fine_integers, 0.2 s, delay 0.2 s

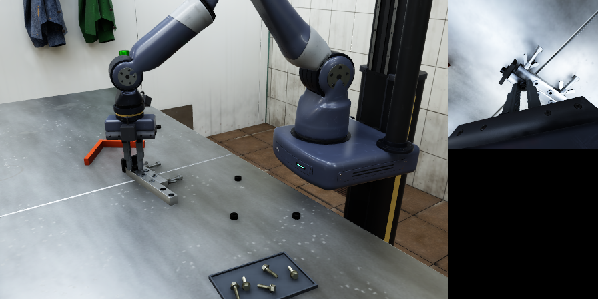R 570 -36 796, -1 0 -100, -94 34 1, 15. Base. Camera 716 884 1218, -35 -85 -39, -92 38 0
57019,-3561,79605,17993,-25655,-64,1541,0,0,0

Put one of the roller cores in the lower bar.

56975,-3600,79532,18015,-25685,47,3041,0,0,0
